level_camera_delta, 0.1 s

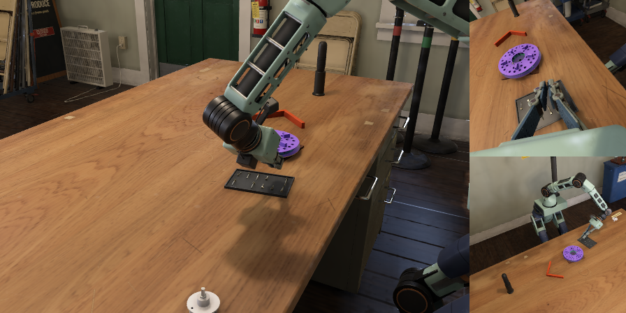R 95 450 937, 38 62 69, 87 1 -49, 6. Base. Camera 509, 0 42 91, 100 -1 0

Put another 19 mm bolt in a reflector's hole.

R498458515487505510499 B500500500
